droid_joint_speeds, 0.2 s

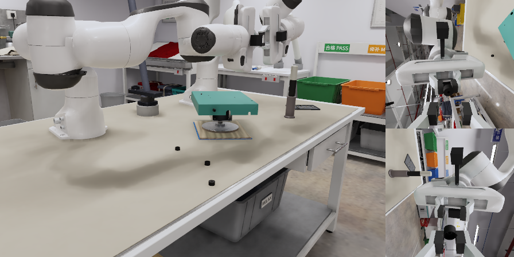R joints -55 92 89 139 -9 7 7, 522 7 336, 0 100 0, 0 0 100, 14. L joints 18 0 -3 135 93 73 -44, 519 61 341, -1 -99 -17, 0 17 -99, 28. Camera 1067 -962 345, -61 74 -28, 77 64 2

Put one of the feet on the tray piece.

[0.00, 0.00, 0.00, 0.00, 0.00, 0.00, 0.00, 1.00, -0.06, -0.27, -0.03, 0.01, -0.75, -0.30, 0.47, 0.65]
